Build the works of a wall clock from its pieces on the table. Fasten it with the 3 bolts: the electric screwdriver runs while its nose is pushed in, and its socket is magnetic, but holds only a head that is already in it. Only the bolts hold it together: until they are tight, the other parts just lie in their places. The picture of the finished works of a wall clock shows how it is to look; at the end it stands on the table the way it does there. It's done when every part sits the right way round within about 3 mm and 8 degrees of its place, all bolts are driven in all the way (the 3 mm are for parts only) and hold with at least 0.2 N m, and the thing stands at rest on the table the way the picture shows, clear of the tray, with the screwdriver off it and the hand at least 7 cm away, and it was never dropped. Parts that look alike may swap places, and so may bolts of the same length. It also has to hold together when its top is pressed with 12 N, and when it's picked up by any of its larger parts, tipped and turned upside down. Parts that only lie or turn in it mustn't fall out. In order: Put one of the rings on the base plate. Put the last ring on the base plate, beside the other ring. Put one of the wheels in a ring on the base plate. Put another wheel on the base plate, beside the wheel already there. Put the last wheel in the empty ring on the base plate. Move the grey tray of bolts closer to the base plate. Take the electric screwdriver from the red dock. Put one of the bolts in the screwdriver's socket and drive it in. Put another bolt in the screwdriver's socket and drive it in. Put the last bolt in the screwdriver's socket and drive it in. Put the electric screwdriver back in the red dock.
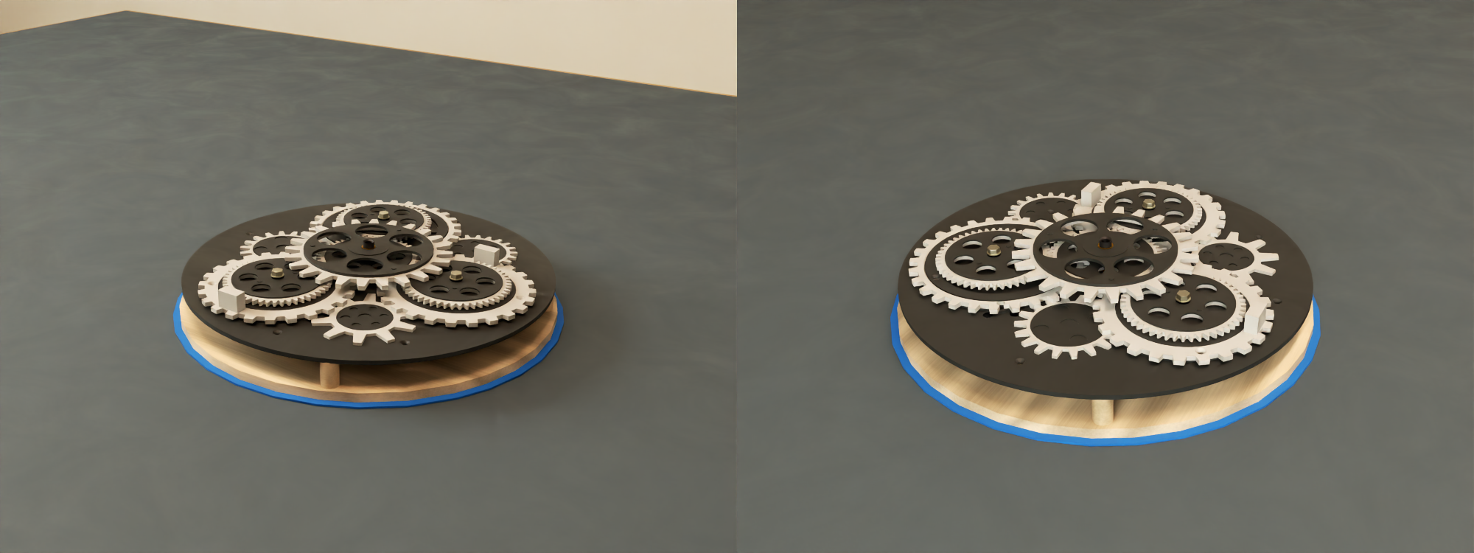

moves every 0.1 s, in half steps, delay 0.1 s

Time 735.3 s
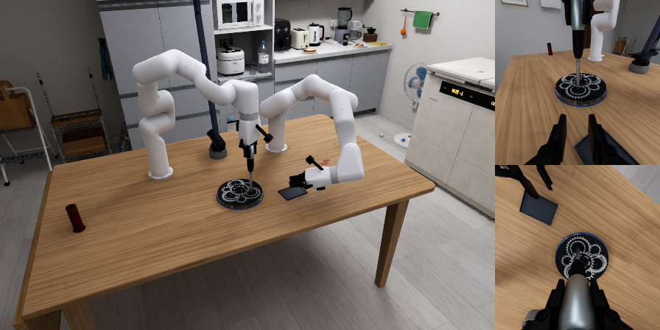C531 R499665548500600501442501419034e402586589 L544698541404526513513500599030e583623619

hold
hold
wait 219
R500488500
R498472499
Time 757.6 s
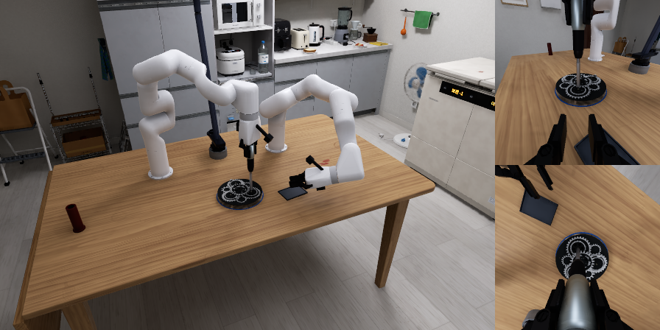C531 R499665549500600501442501419034e402586589 L544698541404526513513500599030e583623619

R486456496
R468452489
R439460482
R412474475500500500500
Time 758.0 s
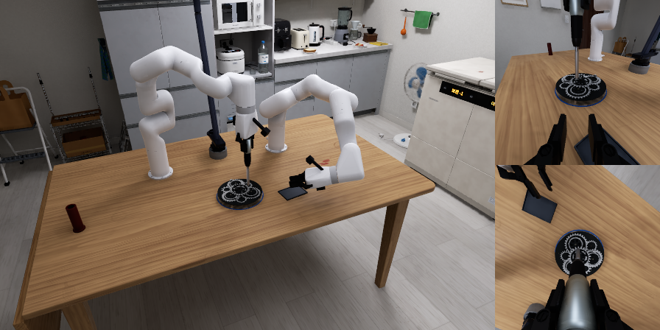C531 R494657547501600501442501419034e399585592 L544699541404526513513500599030e583623619

R399484474
R397486473
R396484471
R395486468 L500500500
